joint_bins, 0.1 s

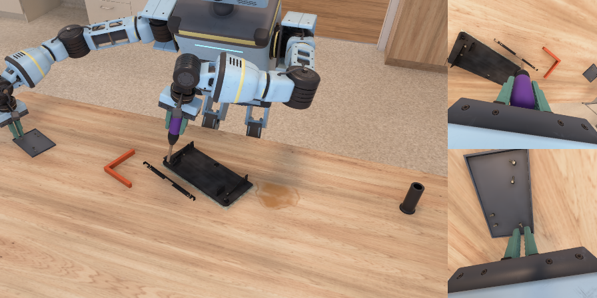R joints 97 69 -81 48 -90 77 -95, 472 -695 27, -1 -2 -100, 96 -29 0, 10. L joints 123 15 -80 87 -80 88 -107, 504 -25 244, -4 -25 -97, 0 -97 25, 34. Torso joints 385. Base. Camera 1341 382 942, -73 -22 -65, -30 95 1

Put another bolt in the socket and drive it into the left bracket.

127 127 128 126 129 127 127 23 128 128 128 128 128 128 128 59 128 128 128 128
